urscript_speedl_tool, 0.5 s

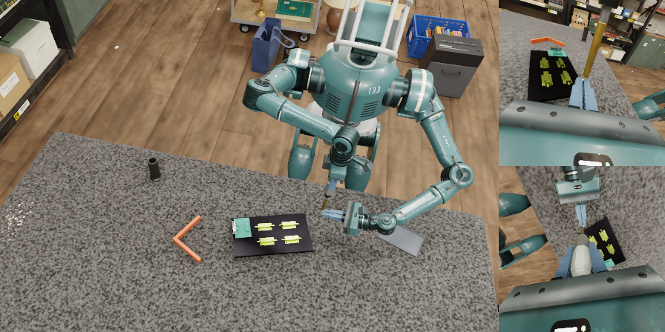R 301 1071 783, 0 100 1, -21 1 -98, 27. L 309 1255 779, -93 21 32, 32 0 95, 2. Base. Camera 1359, 3 79 62, 100 -3 0

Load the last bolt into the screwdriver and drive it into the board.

speedl(in_tool([-0.001, -0.003, -0.001, 0.00, 0.02, 0.83]), a=5) # right
rq_move(255) # right
speedl(in_tool([0.000, 0.000, 0.000, 0.00, 0.00, 0.00]), a=5) # left
rq_move(248) # left
set_base([0.000, 0.000, 0.000])
